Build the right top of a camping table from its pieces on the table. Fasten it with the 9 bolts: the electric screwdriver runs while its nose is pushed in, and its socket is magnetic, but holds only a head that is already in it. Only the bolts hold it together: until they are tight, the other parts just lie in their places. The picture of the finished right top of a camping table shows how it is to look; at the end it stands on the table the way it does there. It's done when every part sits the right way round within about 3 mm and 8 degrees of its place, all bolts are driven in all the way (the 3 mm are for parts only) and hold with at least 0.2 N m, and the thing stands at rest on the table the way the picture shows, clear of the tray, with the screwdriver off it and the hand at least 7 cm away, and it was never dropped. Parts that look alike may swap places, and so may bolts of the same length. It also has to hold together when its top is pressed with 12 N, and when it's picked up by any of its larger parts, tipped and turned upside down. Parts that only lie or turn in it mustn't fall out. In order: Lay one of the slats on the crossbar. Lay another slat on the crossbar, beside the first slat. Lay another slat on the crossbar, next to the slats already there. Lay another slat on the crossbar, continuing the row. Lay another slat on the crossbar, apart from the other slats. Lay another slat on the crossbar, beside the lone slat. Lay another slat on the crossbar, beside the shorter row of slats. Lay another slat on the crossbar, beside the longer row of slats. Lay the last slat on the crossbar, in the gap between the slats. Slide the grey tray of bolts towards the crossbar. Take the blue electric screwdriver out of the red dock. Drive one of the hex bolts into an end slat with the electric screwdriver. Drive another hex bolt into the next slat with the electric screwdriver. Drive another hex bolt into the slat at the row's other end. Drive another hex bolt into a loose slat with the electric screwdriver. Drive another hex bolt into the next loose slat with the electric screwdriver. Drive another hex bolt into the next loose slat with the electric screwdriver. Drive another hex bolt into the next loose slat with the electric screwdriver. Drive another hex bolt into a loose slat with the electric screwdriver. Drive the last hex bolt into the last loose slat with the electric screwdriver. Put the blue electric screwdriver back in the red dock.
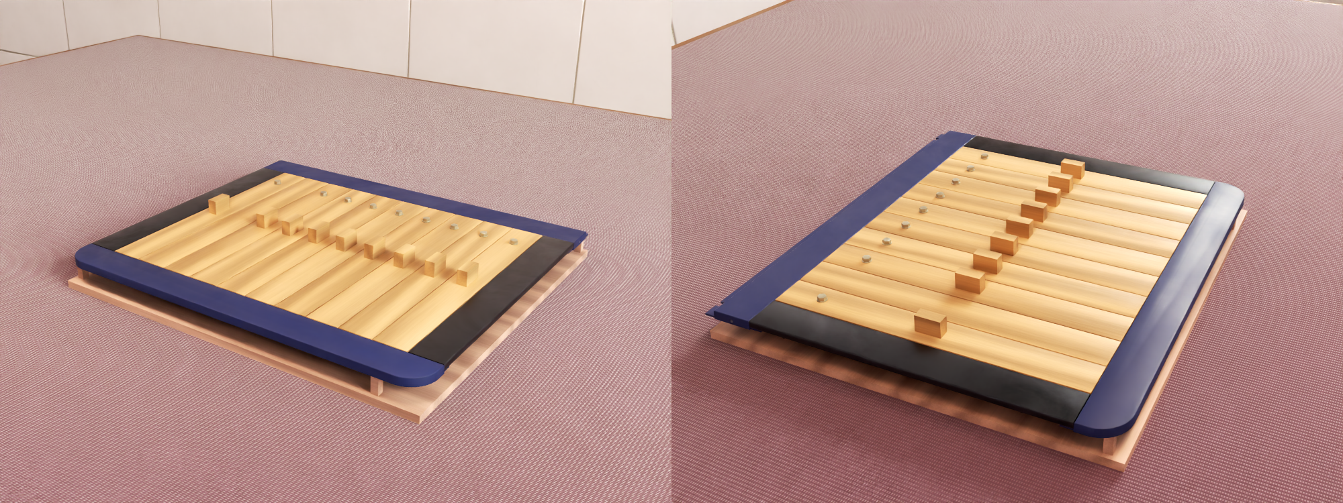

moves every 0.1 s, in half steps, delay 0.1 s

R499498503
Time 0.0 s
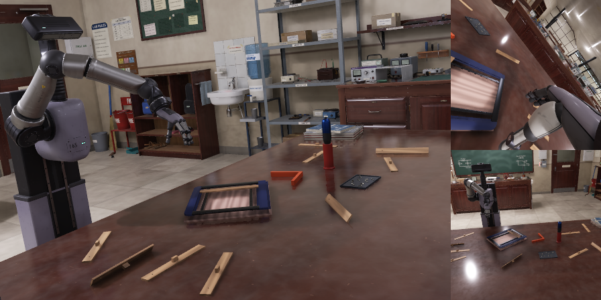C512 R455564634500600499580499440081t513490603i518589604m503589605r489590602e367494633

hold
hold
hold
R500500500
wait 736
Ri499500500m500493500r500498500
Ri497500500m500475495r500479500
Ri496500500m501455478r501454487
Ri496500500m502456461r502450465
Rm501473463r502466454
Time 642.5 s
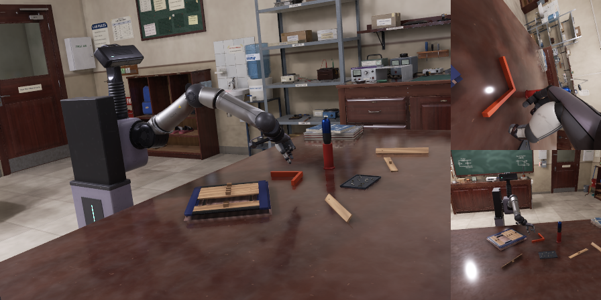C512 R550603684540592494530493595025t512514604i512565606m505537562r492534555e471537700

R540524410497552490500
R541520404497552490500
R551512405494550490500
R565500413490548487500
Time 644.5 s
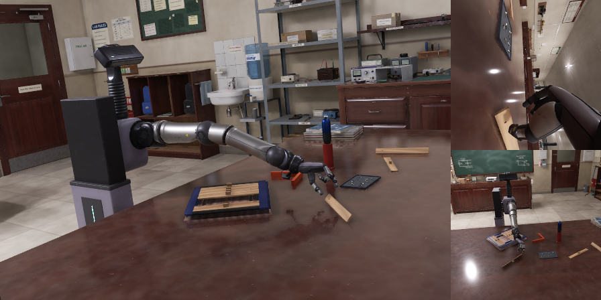C512 R571618630534575443593466511025t512514604i512565606m505537562r492534555e476571690

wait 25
R498500504
R496510505
R496518505t500501500i500499500
R494526506501502502500
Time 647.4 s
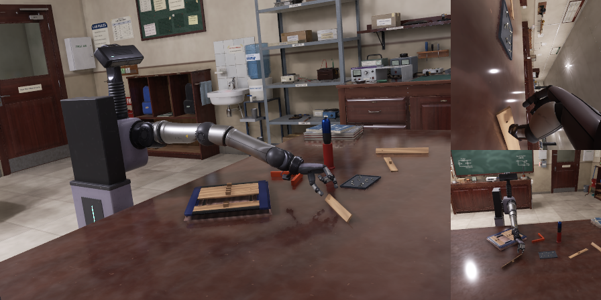C512 R571618630534575443593466511025t512514604i512565606m505537562r492534555e476572690

R496526505t500502500i500498500
R496524505t501506499i501494499m500500499r500500499
R497518502500500500500t501508499i501492499m500500497r500500497
R497512502t500501500i500499500m500500501r500500501
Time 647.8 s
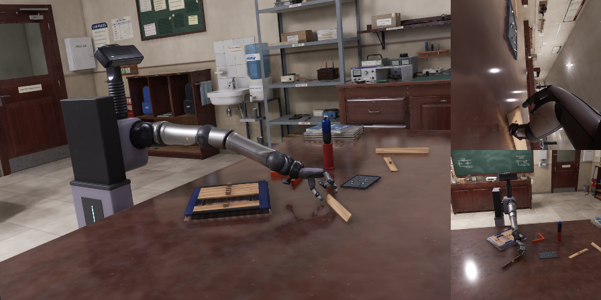C512 R571623630533575443594467510022t513516604i513563605m505537562r492534555e476575690

Rt500497501r500500501
hold
Rt500503501i500495500
Rt500504500i500495500
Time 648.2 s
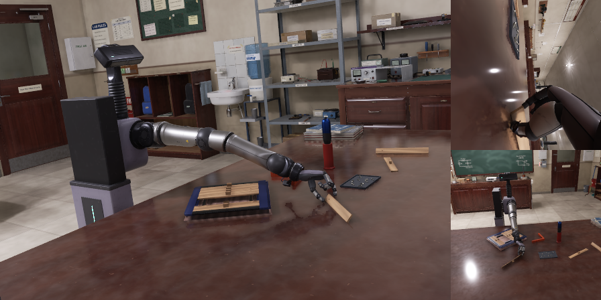C512 R571624630533575443594467510018t513519604i513562605m506537562r492534555e476577690

R497502502t500505500i500495500
Rt500505500i500495500
Ri500495500
R498498504t501504500i500494500
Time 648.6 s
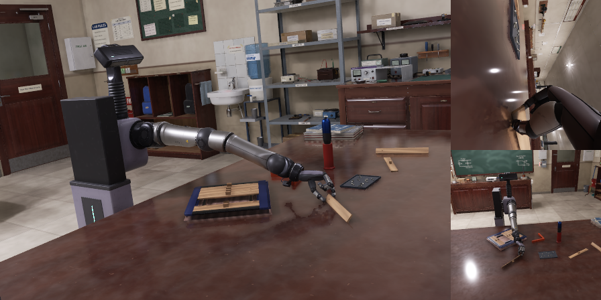C512 R571625630533575443594467510011t512523604i513556606m506537563r492534555e476577690

Rt501505500i501494500
Rt501505500i501494500
Rt501503500i501494500
Rt500499500i500494500
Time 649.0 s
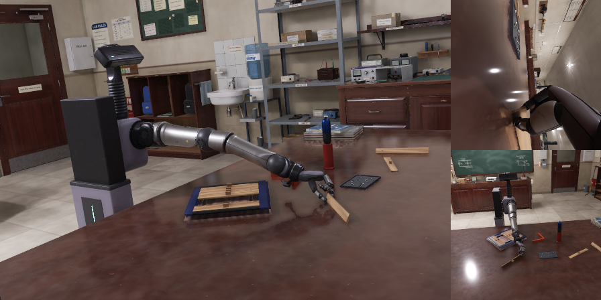C512 R571625630533575443594467510002t513528605i514548606m506537563r492534555e476577690

Rt500501499
Rt500507499i501494498m500500499r500500499
Rt500510498i501493497m500500497r500500497
hold
